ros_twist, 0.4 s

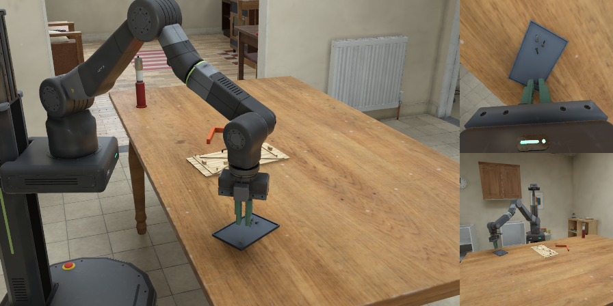R 559 -411 819, 1 7 -100, 97 -24 -1, 10. Base. Camera 490 -1420 1420, 3 92 -39, 100 -3 0

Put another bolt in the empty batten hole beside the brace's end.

twist: {linear: {x: -0.015, y: -0.061, z: -0.045}, angular: {x: -0.16, y: -0.02, z: 0.36}}
gripper: {position: 0.010}
cmd_vel: {linear: {x: 0.000, y: 0.000}, angular: {z: 0.000}}
